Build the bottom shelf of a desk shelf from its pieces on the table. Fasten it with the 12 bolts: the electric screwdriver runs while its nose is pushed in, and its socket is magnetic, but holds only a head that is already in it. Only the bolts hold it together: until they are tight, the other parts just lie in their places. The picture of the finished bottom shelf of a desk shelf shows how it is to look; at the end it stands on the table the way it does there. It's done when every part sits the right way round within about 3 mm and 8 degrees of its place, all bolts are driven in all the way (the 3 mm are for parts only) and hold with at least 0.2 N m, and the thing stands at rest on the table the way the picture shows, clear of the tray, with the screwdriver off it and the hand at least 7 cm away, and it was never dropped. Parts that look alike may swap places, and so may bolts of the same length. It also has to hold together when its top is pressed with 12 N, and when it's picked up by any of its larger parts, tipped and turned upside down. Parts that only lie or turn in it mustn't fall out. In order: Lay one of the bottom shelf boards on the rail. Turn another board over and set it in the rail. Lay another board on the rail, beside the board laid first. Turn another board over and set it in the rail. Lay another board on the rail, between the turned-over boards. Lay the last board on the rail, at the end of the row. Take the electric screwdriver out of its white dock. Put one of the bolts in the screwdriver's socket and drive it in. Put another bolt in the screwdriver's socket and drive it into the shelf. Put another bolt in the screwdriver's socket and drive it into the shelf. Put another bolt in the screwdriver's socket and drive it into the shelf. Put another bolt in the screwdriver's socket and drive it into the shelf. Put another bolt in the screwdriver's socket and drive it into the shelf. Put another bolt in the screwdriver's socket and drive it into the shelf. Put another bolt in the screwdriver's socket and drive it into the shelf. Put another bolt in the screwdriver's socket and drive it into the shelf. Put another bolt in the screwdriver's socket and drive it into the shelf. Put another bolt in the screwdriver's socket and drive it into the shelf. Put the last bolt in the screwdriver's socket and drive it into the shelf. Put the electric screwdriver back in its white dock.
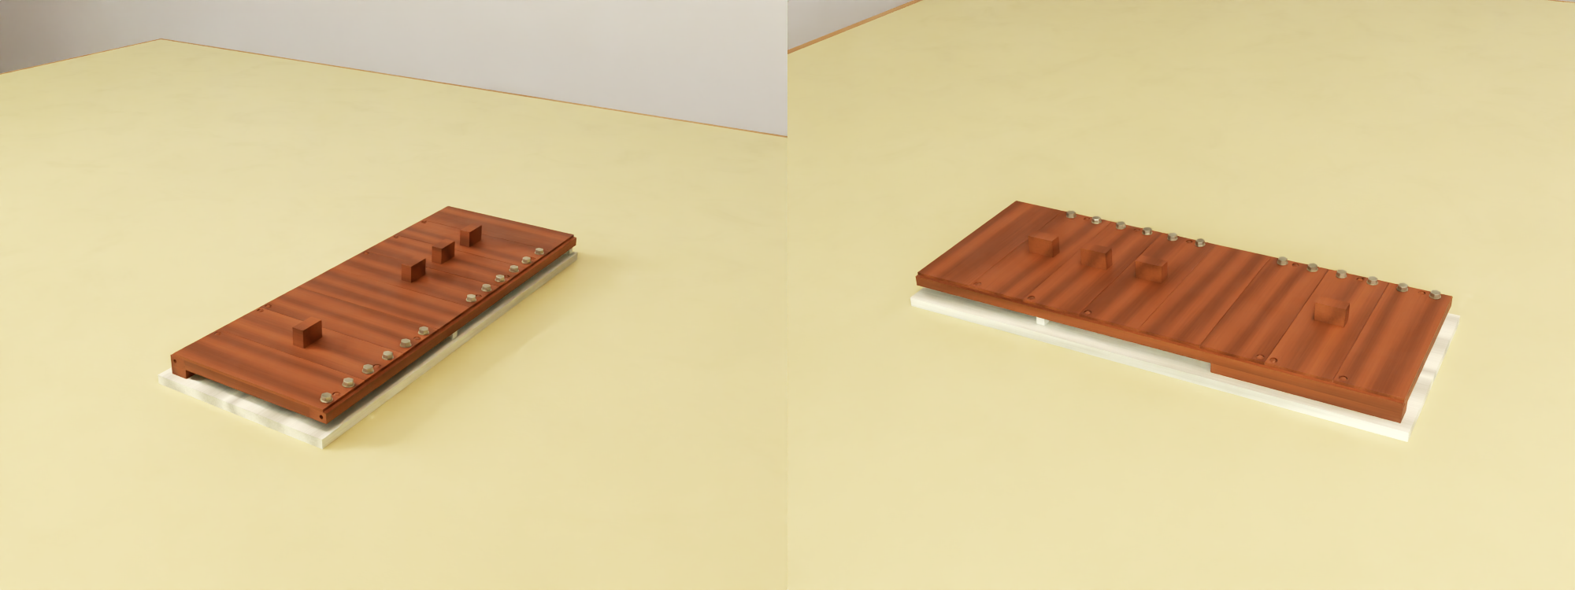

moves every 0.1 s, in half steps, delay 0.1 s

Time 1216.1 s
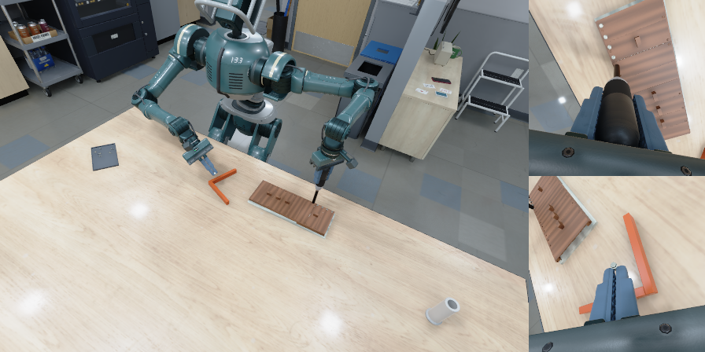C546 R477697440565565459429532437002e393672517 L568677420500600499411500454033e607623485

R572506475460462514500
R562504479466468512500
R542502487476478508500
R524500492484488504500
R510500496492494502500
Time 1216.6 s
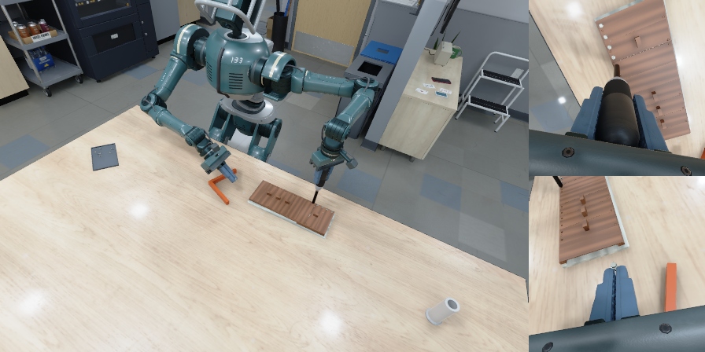C546 R493698435570559460448503415002e402671511 L568677420500600499411500454033e607623485

hold
R500500498
hold
hold
hold
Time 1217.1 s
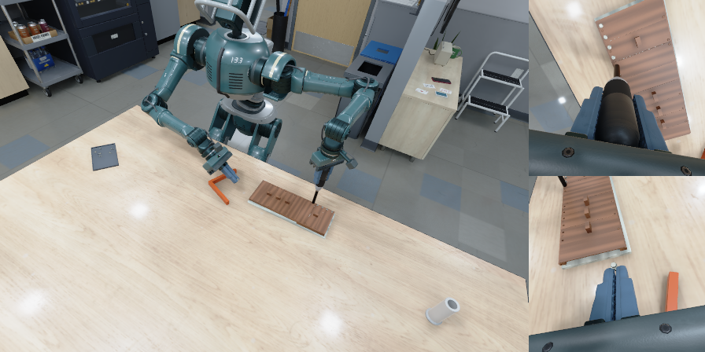C546 R494698434570558459450500413002e403671510 L568677420500600499411500454033e607623485

hold
hold
hold
hold
hold
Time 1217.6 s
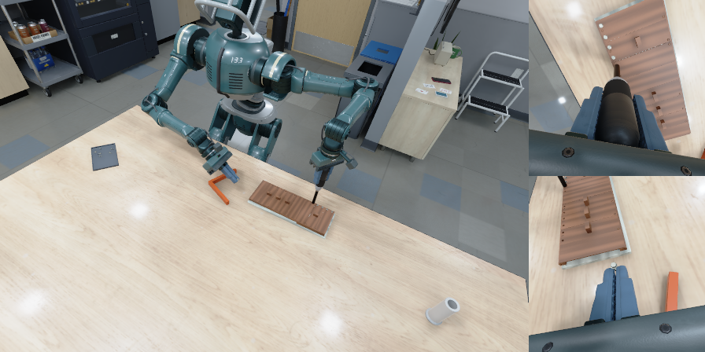C546 R494698434570558459450500413002e403671510 L568677420500600499411500454033e607623485

hold
hold
hold
hold
hold
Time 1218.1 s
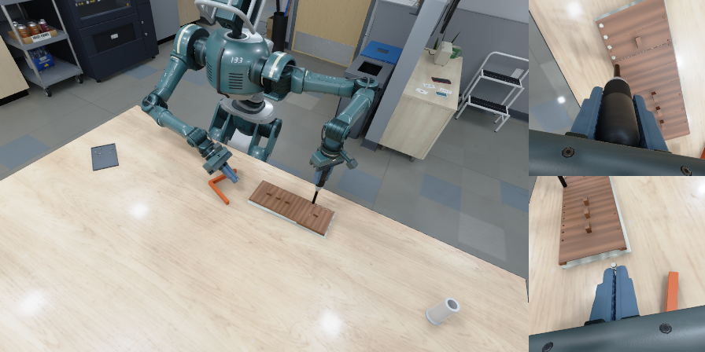C546 R494698434570558459450500413002e403671510 L568677420500600499411500454033e607623485

hold
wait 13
L500506500
L500504500
L502502500
L504500500502500504500
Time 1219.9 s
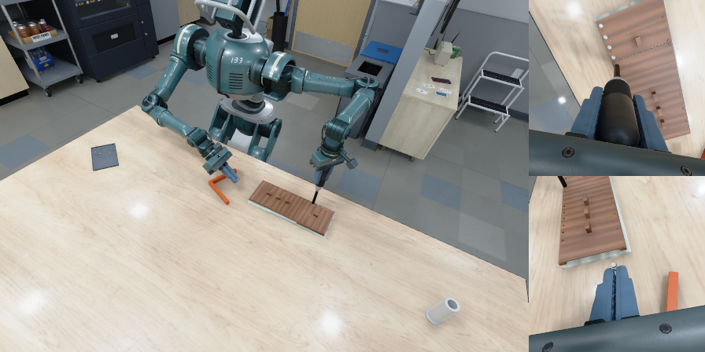C546 R494698434570558459450500413002e403671510 L568677420500600499411500454033e607623485

L512500494506500510500
L518502490510500516500
L526506484514500522500
L530508482516500526500
L530510480518500526500
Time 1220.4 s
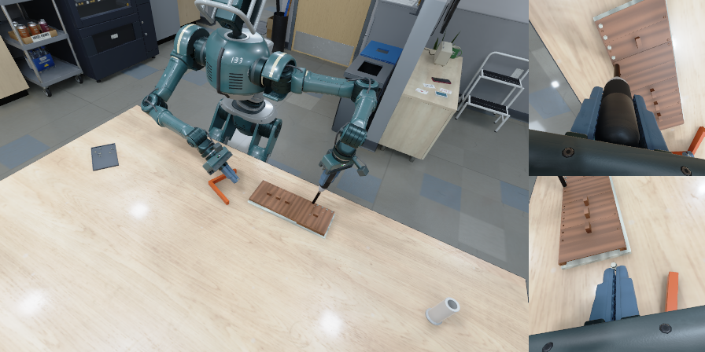C546 R494698434570558459450500413002e403671510 L574677417483598509412489454033e606623483

L530512482516500526500
L526512486514500522500
L520512490510500518500
L512504494506500510500
L506496496
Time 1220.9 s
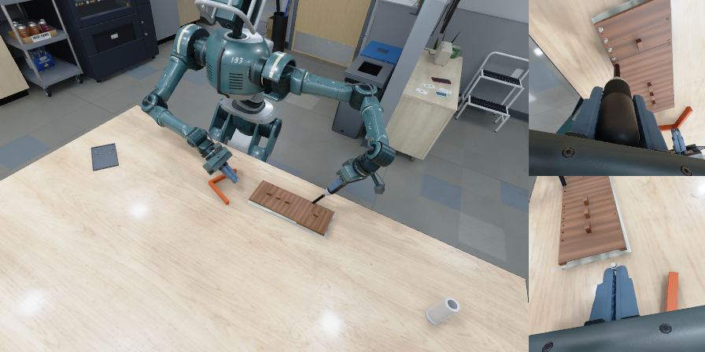C546 R494698434570558459450500413002e403671510 L580679414464591520416477452033e604625477

L500478500500500498500
L492460504498498496500
L464458514496490494500
L434462525496480492500
L414468533494474490500e512498532
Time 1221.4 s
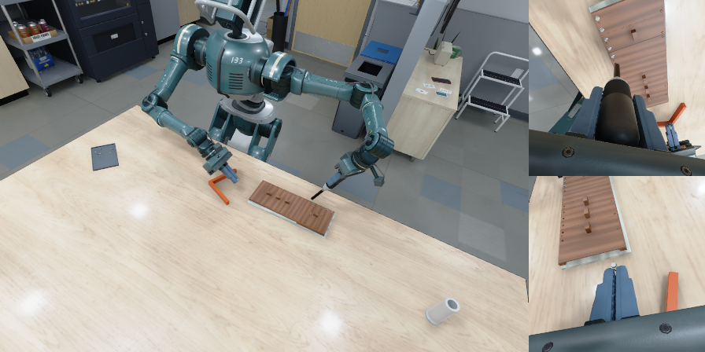C546 R494698434570558460450500413002e403671510 L573671417467593515418480446033e606624481

Re498494498 L406472533494472490500
L404472533494470492500e504502510
L404472531494470492500
L404476533494470492500
L404478535492470494500
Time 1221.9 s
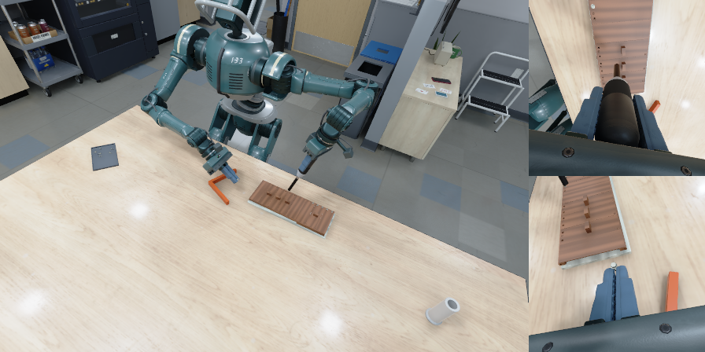C546 R494698434570558460450500413002e402670510 L550665424474596502433483428033e607624484

L404480535492470494500
L402478533492470496500
L402478533492470496500
L402480535490468496500
L402482535490468498500
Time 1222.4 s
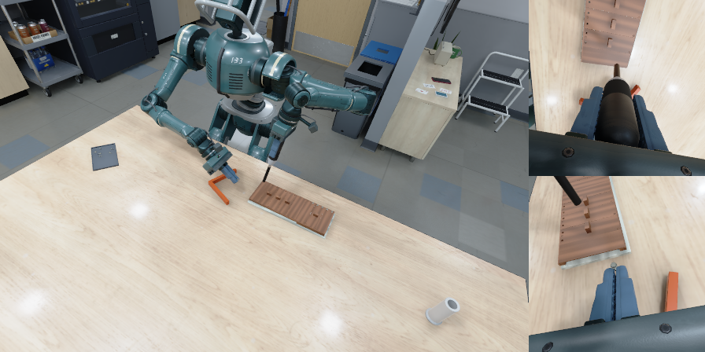C546 R494698434570558459450500413002e402670510 L520659435482597486457479412033e598627466

L404484533490470498500e417510399
L420492527492474498500
L440504519494480500500
L466514512496488502500
L488514506
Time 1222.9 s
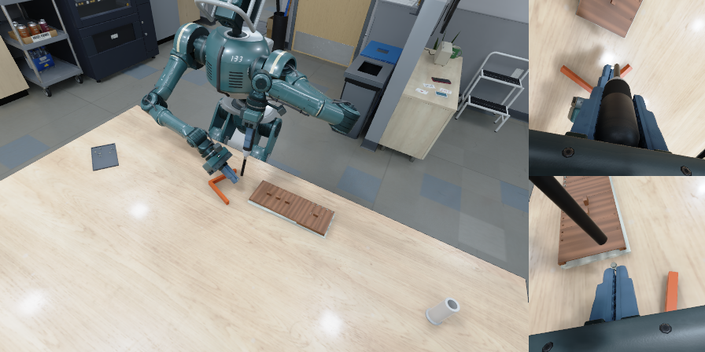C546 R494698434570558460450500413002e403670510 L501658441487596476475473407033e579629447

L500508502
hold
L500500500
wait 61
L500500502500498502500
L500506502502496504500
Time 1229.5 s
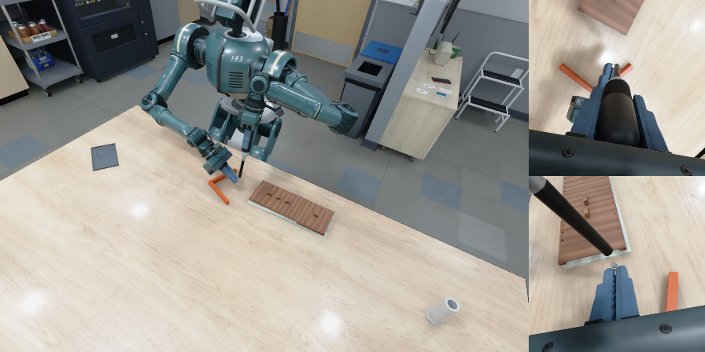C546 R494698434570558460450500413002e403670510 L501660441486596476476473407033e580630447

L500510502502492506500
L498514502504490508500
L498512502504488506500
L500508502502486504500
L500504500502488504500
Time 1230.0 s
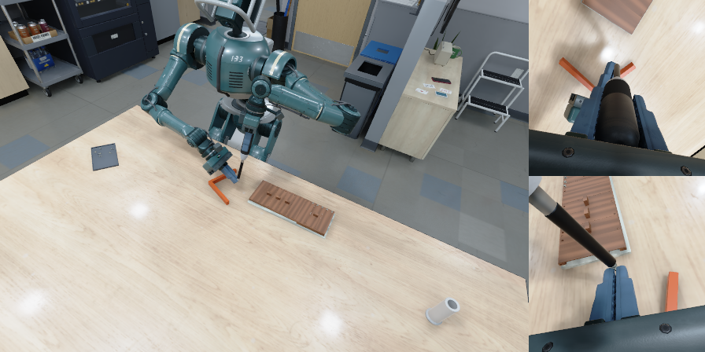C546 R494698434570558460450500413002e403670510 L501663442483596477484474405033e582631449

L498500498502488504500
L496498494504488502500
L494496492506490498500
L492496486510490496500
L492496482514490494500
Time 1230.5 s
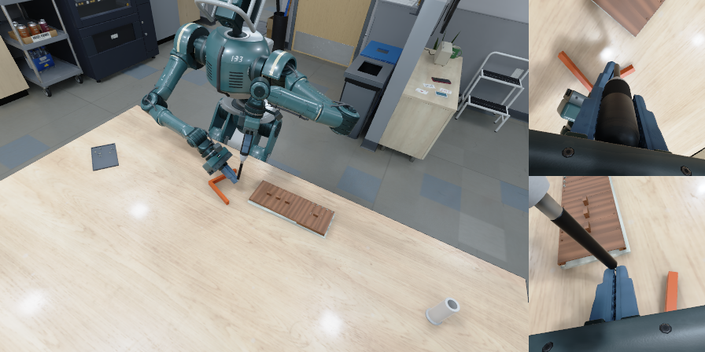C546 R494698434570559459450500413002e403670510 L500664441484597479495478402033e581631448

L488496478518492490500
R500498502 L486496478520492488500
L486498480518494490500
L490500482514500492500
L494500488508508494500e482494490
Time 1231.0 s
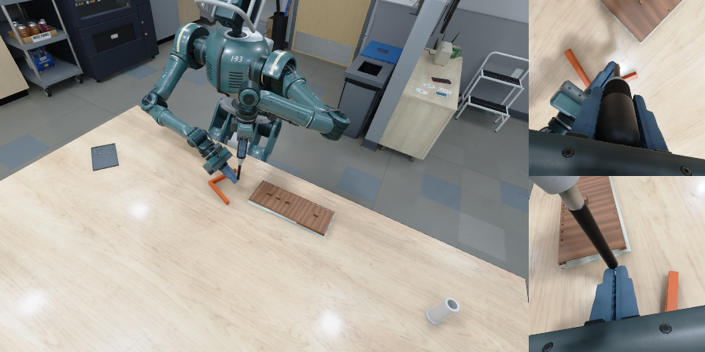C546 R494699434570559460450500413002e403670510 L497663435495600498502498400033e569633441

L496500494502518496500e496484496
L500498500498524500500
L502498502498526500500
L500502500498526500500
L498500500498526500500
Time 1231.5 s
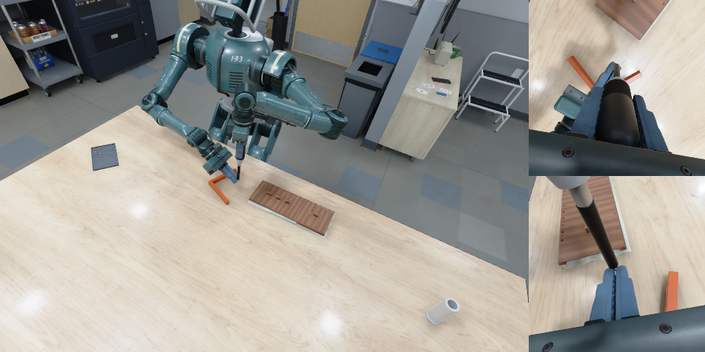C546 R494698434570559460450500413002e403670510 L496662434497600501483500401033e569631440

L498500500498526500500
L500500502498526500500
L500500502500526500500
L500500500500526500500
L500500500500524500500
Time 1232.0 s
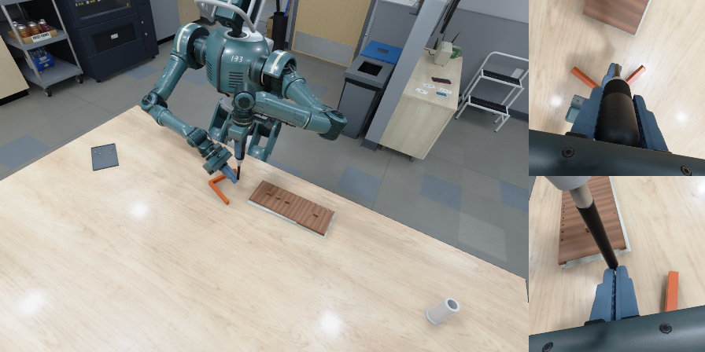C546 R494698434570559460450500413002e403670510 L496662434497600500459499409033e568631440

L500500500498518500500
L500502500
L500502500500500500500
L500502500500496500500
hold
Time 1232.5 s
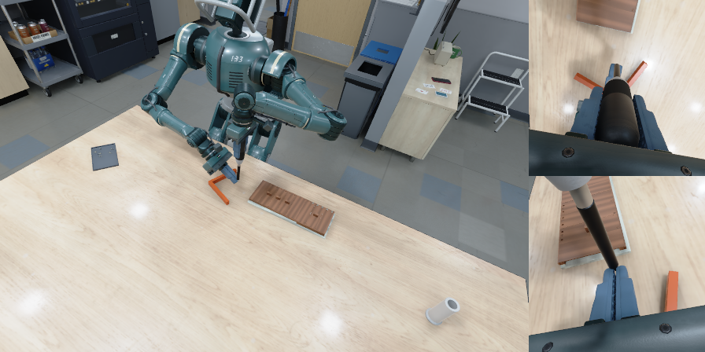C546 R494698434570559460450500413001e403670510 L496663434497600500450499413033e568631440

hold
hold
hold
hold
hold
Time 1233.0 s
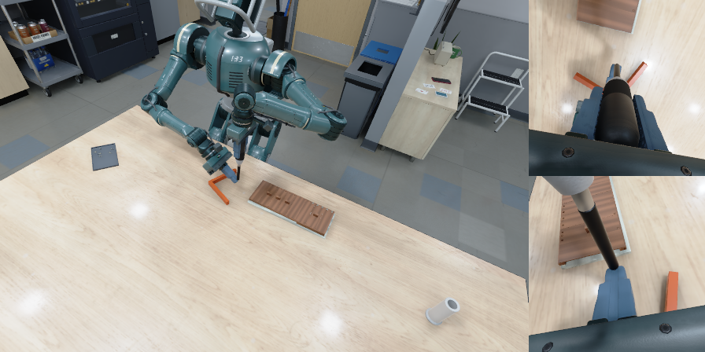C546 R494698434570558459450500413000e402670510 L496663434497600500451499413033e569631440

hold
hold
hold
hold
hold
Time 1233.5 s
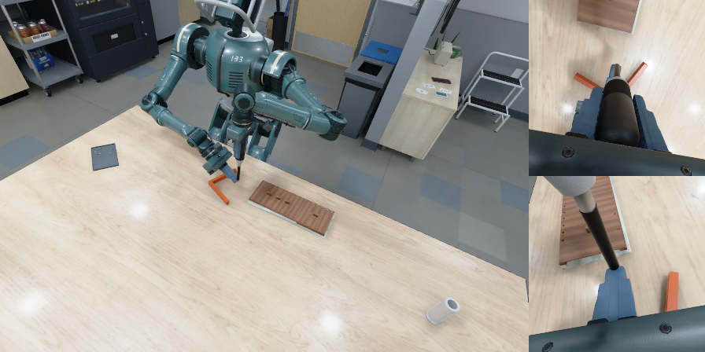C546 R494698434570559460450500413000e402670510 L496663434497600500451499413032e569631440

hold
hold
hold
hold
hold
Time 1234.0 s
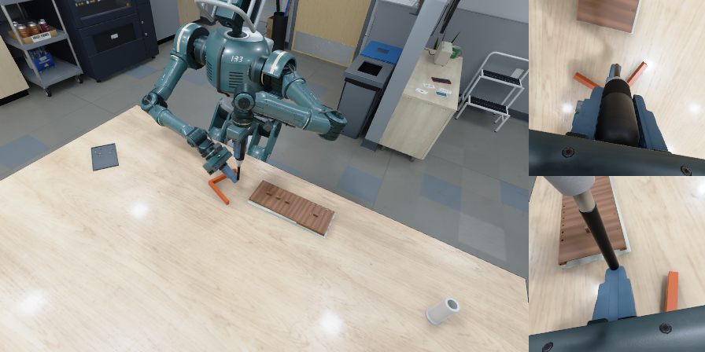C546 R494698434570559460450500413000e402670510 L496663434497600500451499413033e569631440

hold
hold
hold
hold
hold
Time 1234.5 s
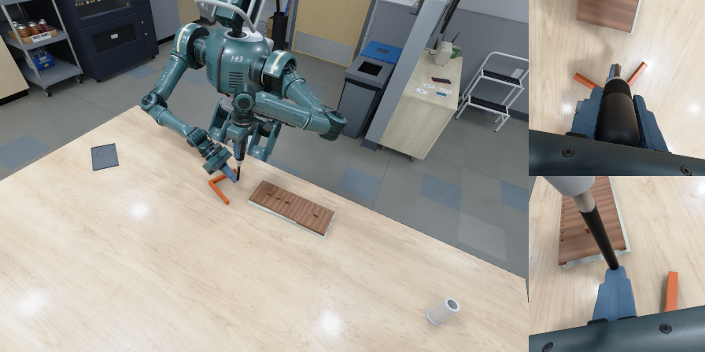C546 R494698434570558459450500413000e402670510 L496663434497600500451498413032e569631440

hold
hold
hold
hold
hold
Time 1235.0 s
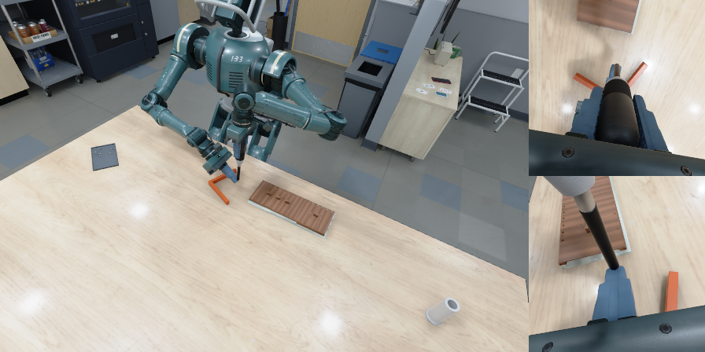C546 R494698434570559460450500413000e402670510 L496663434497600500451498413032e569631440

hold
L500498500500500502500
hold
hold
hold
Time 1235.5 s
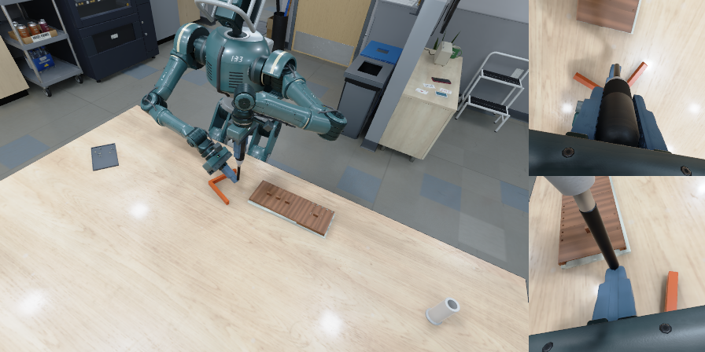C546 R494698434570559459450500413000e402670510 L496663434497600500451498413033e569631440

L498500500
L500498502500500500500
L500498502
hold
hold
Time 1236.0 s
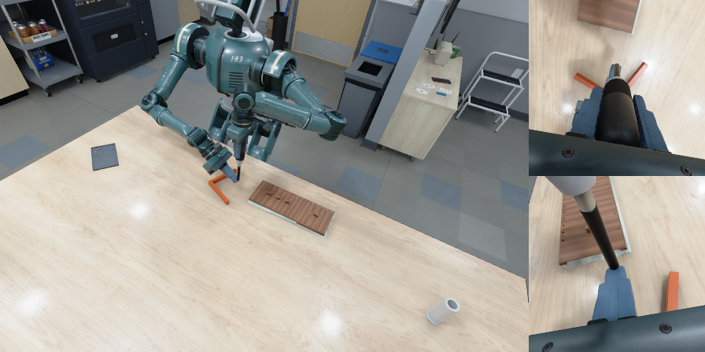C546 R494698434570558459450500413000e402670510 L496663434497600500451499413032e569631440

hold
hold
hold
hold
L500500500
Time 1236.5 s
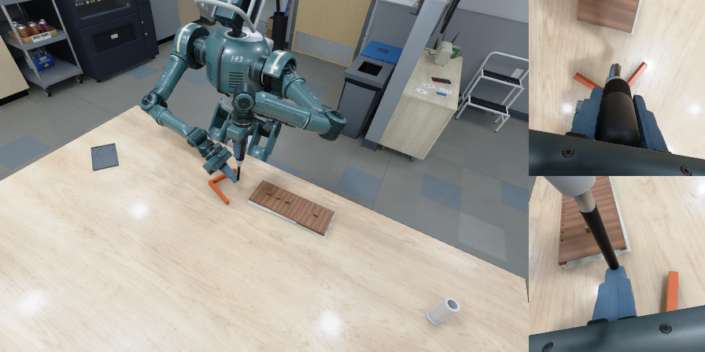C546 R494698434570559459450500413000e402670510 L496663434497600500451499413032e569631440

hold
hold
L500498502
hold
hold
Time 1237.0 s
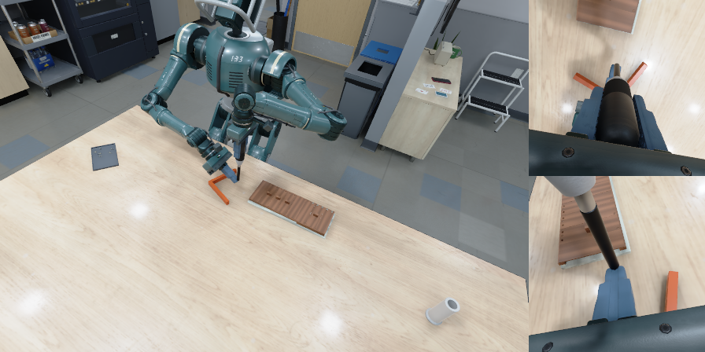C546 R494698434570558459450500413000e402670510 L496663434497600499451498413033e569631440

hold
hold
hold
hold
hold
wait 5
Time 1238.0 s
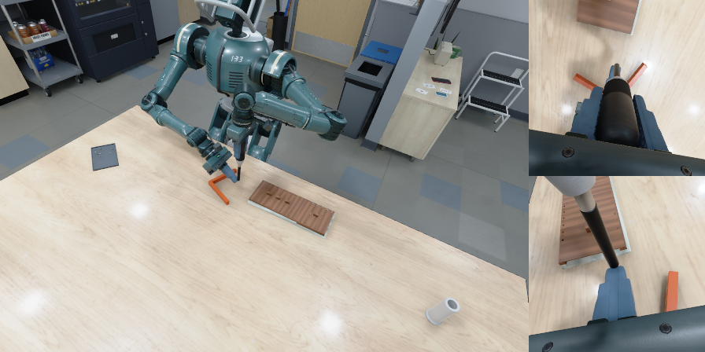C546 R494698434570559460450500413000e402670510 L496663434498600500451499413033e568631440

hold
hold
hold
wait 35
R502500500500500500514
R502500500500500500509
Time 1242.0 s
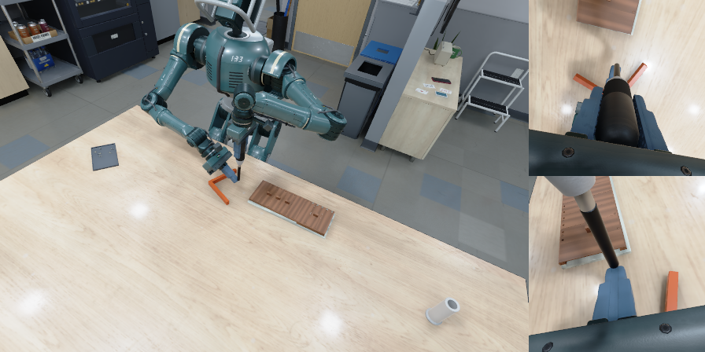C546 R494698434570559460450500413000e402670510 L496663434498600500451499413033e568631440

hold
hold
R498500500
R494498504 L500492500
R486492508 L504486498
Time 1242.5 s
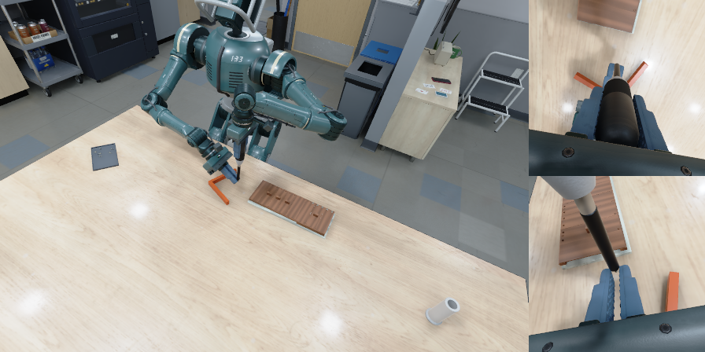C546 R494698434570559460450500413008e402670511 L496663434497600501451499413033e569631440

R470486516504502500500 L524482496
R456482521510506498500 L552484493
R436484525522516492500 L576486491500502498500
R420486527536526488500 L590488489
R412492529546534487500 L594494487
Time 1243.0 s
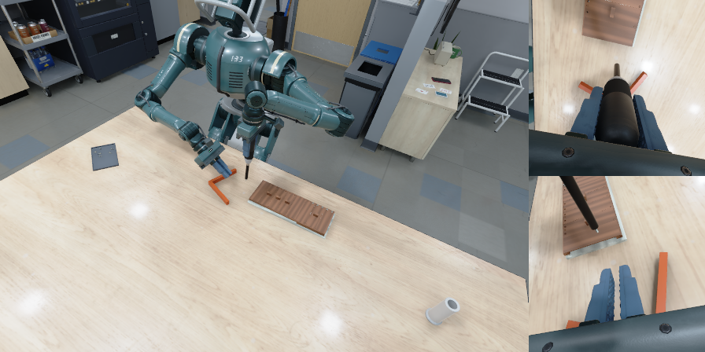C546 R482694439569561461443513419008e391668517 L509659432497600500450499413033e581629448

R410492529548536487500 L594498485498502498500
R406492529548538487500 L596504485
R404490529548540489500 L596508485
R406492529548540489500 L596510483500500498500
R408496529546540489500 L594512481500502496500
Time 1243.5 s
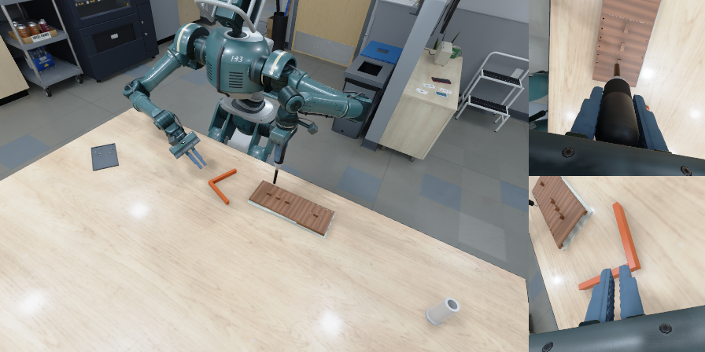C546 R456692447563569466424549458008e378664529 L535660428498600500449499414033e599625468

R408498531546542491500 L594516483
R410500533544544493500 L592522485e529490562
R410502529544544493500e467476542 L582526487
R410506527544544491500 L568530489500502498500e516494540
R410504527542546493500 L542528493
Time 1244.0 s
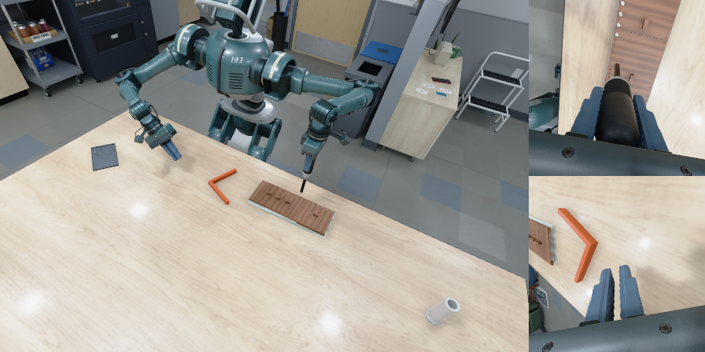C546 R431692456557577472423562515008e368658541 L559666424500600500448500414033e606621483

R408508531542548495500 L520528496
R406502531540548494500 L506518498
R406502531538548496500e482470536 L500512500
R406506529538548496500 Le502502500
R406512529538548496500 L500500500
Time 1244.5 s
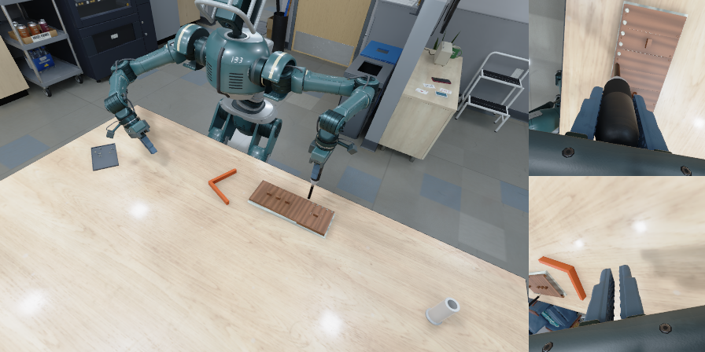C546 R405693464550584478446550568008e363652551 L564672423501600500448500415033e606621484

R406518531536550498500
R406518533536552500500
R408518531534552500500
R406518529534552500500
R406520529532552500500
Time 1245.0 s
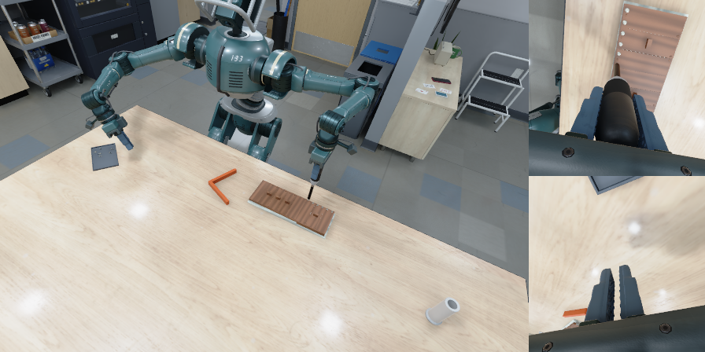C546 R380698473542589485488522597008e360648556 L564673423501600500448500415033e606621484

R410522527530552502500
R424528523524542502500
R446532517516530502500
R472530510508516502500
R492524504
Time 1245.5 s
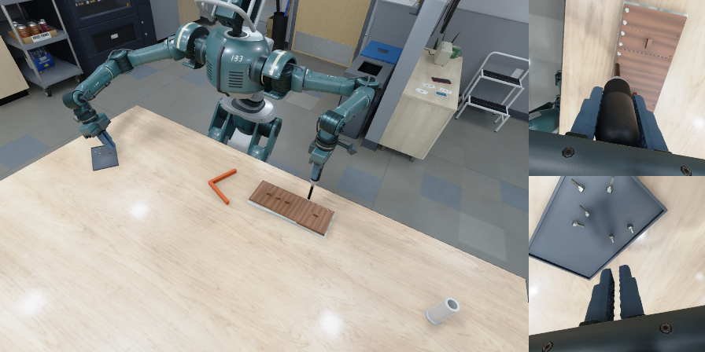C546 R360705479537592489526501596008e360648557 L564673423501600500448500415033e607621484

R500514500
hold
hold
hold
hold
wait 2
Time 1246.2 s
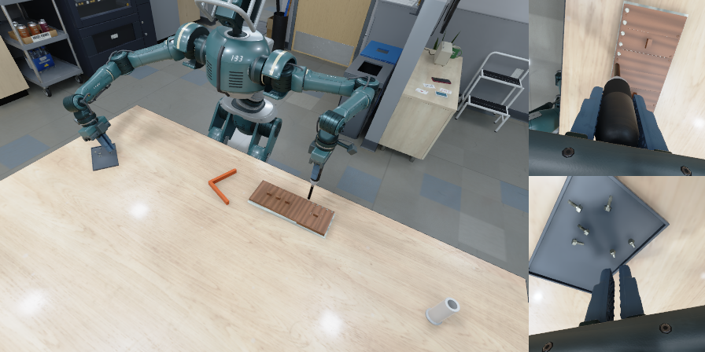C546 R360707479536593490527500596008e361648556 L564673423501600500448500415033e607621484

hold
hold
hold
hold
hold
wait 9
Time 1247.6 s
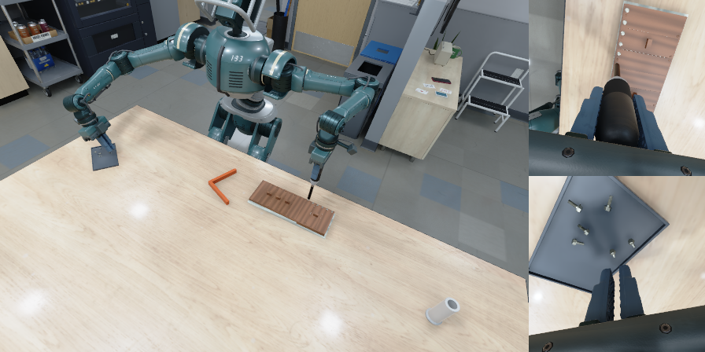C546 R360707479536593489527500596008e360648556 L564673423501600500448500415033e607621484

hold
hold
hold
hold
hold
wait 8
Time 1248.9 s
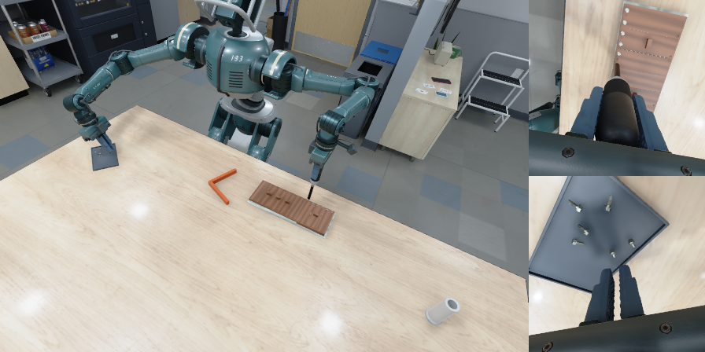C546 R360707479536593489527500596008e361648556 L564673423501600500448500415033e607621484

hold
hold
hold
hold
hold
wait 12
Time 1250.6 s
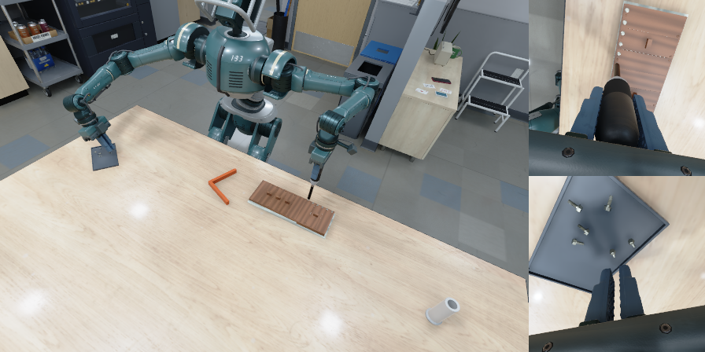C546 R360707479536593489527500596008e360648556 L564673423501600500448500415033e607621484

hold
hold
hold
hold
hold
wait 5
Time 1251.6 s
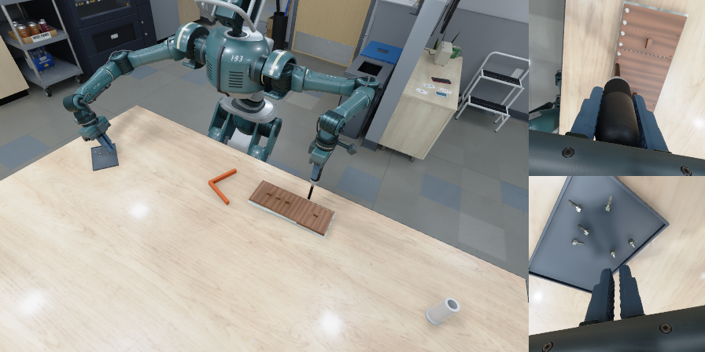C546 R360707479536593489527500596008e360648556 L564673423501600500448500415033e607621484

hold
hold
hold
hold
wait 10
R500506500 L500500500
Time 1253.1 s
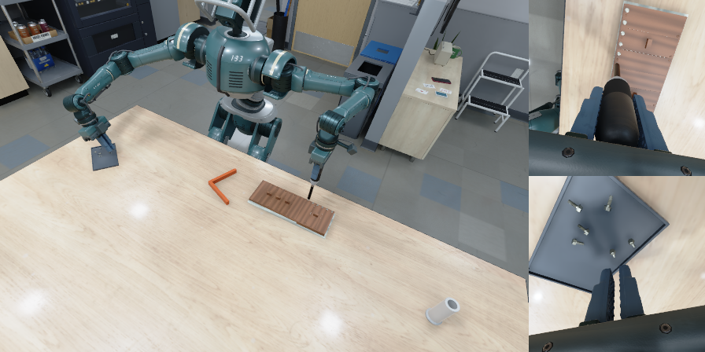C546 R360707479536593489527500596008e360648556 L564673423501600500448500415033e607621484

R500512500 L500504500
R500518500502498500500 L500506500
R500520500 L500504500
R500518500 L500502498
R498512500 L500500498
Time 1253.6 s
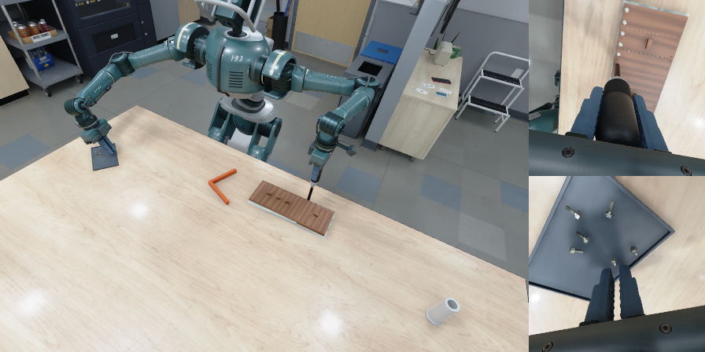C546 R360711479536593491526500597008e361650555 L564674423501600500448500415033e606621484

R500506500 L502500498
R500504500500500500492 L502498500
L502498502
L500498504
hold
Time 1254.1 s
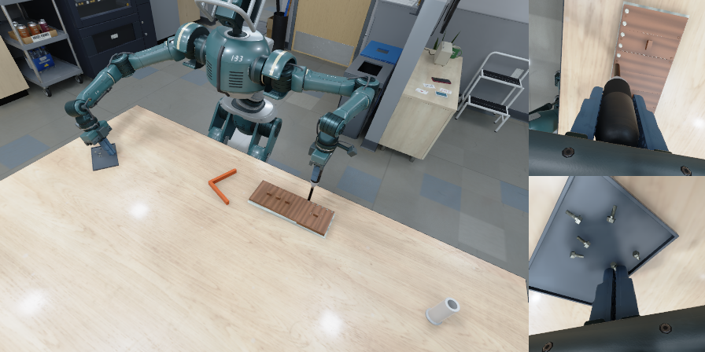C546 R360712479536593490526500597002e361650555 L564674423501600500448500415033e607621484

L496498502
hold
L498498498
hold
L500500498
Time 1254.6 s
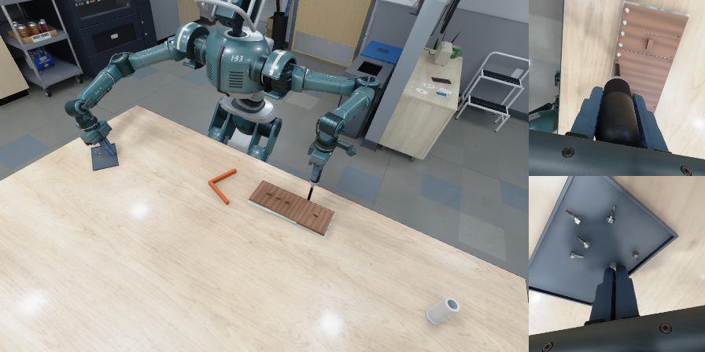C546 R360712479536593490526500597002e361650555 L564674423501600500448500415033e606621484

L500500500
L502500502
hold
hold
hold
